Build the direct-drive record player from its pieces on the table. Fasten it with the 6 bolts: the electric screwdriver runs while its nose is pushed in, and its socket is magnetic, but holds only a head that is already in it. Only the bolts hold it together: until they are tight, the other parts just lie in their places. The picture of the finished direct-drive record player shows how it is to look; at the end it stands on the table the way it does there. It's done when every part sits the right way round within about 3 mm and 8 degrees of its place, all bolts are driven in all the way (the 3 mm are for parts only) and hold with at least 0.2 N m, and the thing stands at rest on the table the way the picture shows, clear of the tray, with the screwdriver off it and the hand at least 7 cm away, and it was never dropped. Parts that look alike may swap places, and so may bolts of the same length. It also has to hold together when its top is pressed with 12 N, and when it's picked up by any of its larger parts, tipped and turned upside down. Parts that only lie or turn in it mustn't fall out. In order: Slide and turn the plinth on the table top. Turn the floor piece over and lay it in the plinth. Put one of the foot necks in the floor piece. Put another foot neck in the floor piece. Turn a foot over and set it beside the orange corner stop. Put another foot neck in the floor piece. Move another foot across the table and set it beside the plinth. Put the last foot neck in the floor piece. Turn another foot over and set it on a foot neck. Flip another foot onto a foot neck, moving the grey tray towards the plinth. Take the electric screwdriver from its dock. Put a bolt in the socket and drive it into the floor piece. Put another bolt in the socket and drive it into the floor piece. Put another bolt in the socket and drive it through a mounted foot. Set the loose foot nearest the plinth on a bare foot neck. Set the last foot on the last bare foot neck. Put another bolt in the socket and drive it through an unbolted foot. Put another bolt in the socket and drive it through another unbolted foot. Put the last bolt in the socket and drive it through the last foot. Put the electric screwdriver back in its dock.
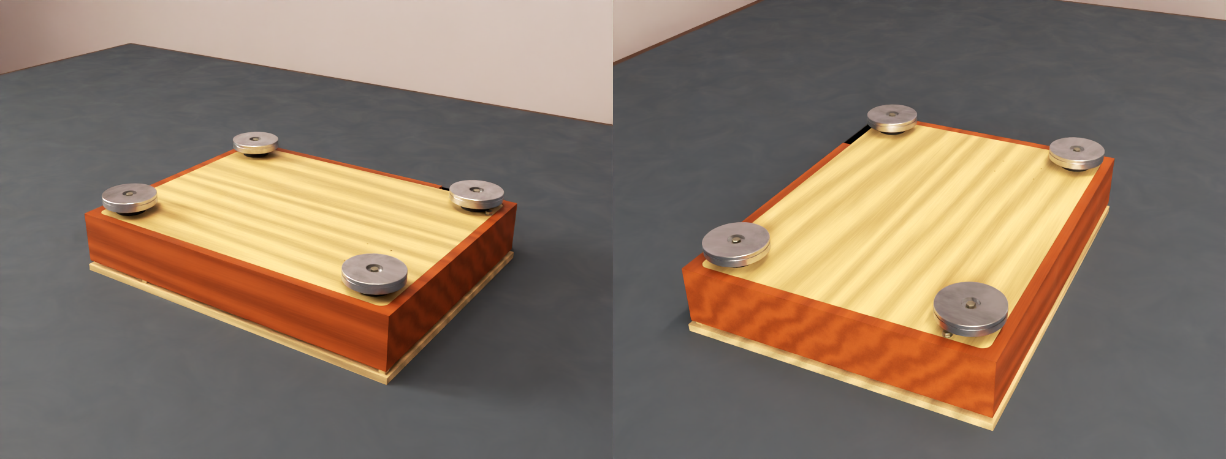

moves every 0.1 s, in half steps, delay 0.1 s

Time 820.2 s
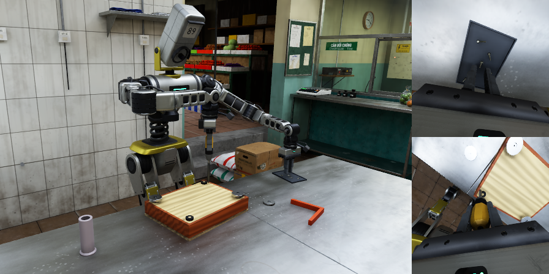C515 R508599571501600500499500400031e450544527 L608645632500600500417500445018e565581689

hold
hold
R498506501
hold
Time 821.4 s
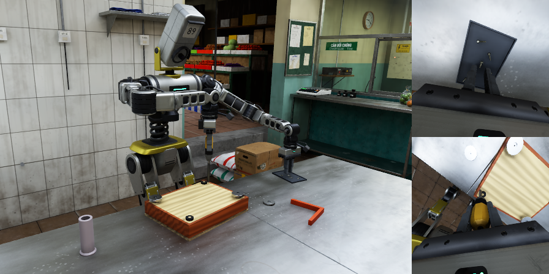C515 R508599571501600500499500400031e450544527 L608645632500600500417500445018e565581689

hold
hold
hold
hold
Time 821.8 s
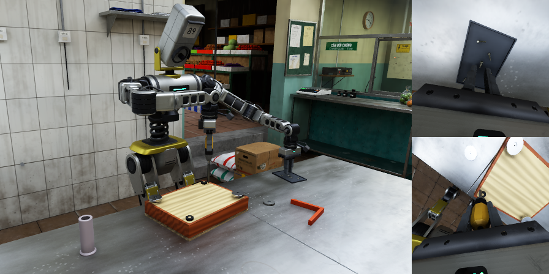C515 R508599571501600500499500400031e450544527 L608645632500600500417500445018e565581689

hold
hold
R497508499
hold
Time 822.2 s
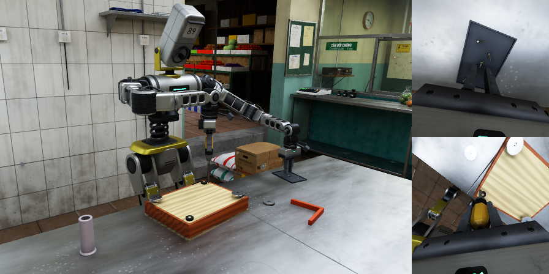C515 R508599571501600500499500400031e450545527 L608645632500600500417500445018e565581689

hold
hold
hold
R498508501
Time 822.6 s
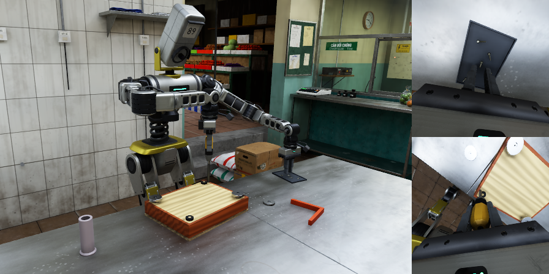C515 R508599571501600500499500400031e450545527 L608645632500600500417500445018e565581689

hold
hold
hold
R499506498
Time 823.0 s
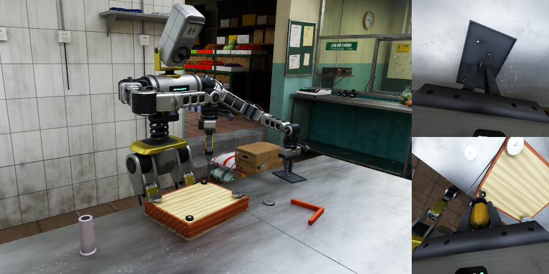C515 R508600571501600500499500400031e451545527 L608645632500600500417500445018e565581689

hold
hold
R498508501
hold
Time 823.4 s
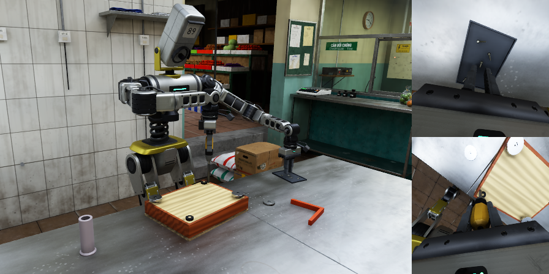C515 R508600571500600500499500400031e451545527 L608645632500600500417500445018e565581689

hold
R497506499
hold
hold
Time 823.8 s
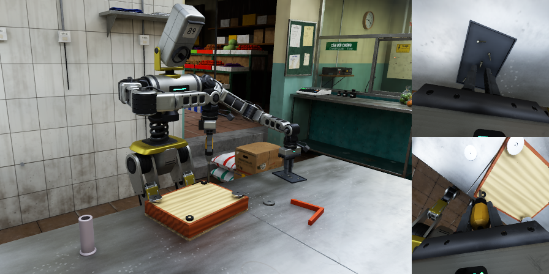C515 R508600571501600500499500400031e450545527 L608645632500600500417500445018e565581689

hold
hold
hold
hold
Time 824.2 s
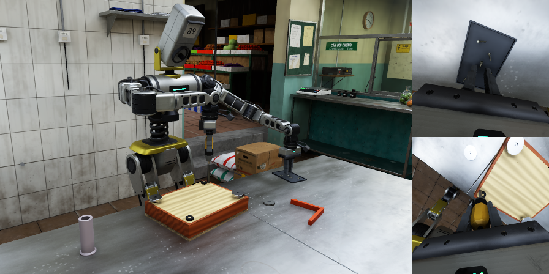C515 R508600571501600500499500400031e450545527 L608645632500600500417500445018e565581689

hold
hold
R497506499
hold
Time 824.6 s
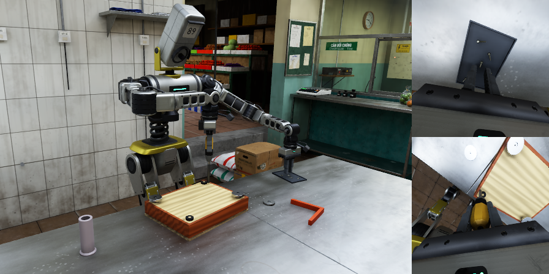C515 R508600571501600500499500400031e450545527 L608645632500600500417500445018e565581689

hold
R497508499
hold
hold
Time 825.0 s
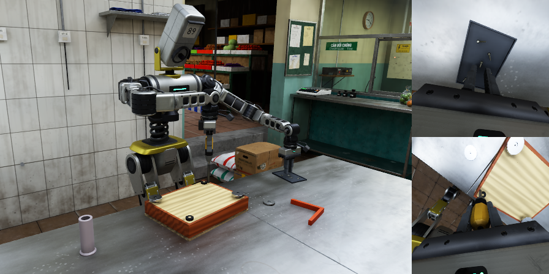C515 R508600571501600500499500400031e450545527 L608645632500600500417500445018e565581689

hold
hold
hold
hold
